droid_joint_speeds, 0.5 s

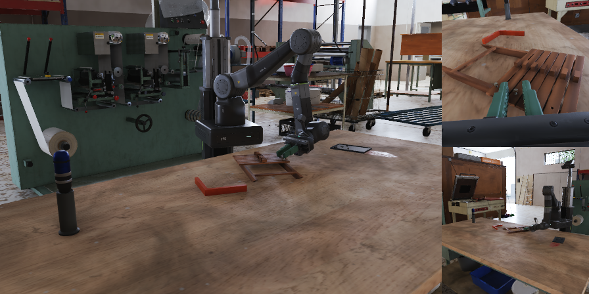R joints -33 70 100 -78 76 -10, 546 43 41, 39 -88 -26, -92 -40 1, 20. Torso joints 439. Base. Camera 1902 -624 420, -93 29 -23, 30 95 -1

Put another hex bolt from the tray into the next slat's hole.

[-0.18, -0.29, 0.13, 0.15, -0.26, -0.16, 0.87, 0.000, 0.000, 0.000, 0.000]
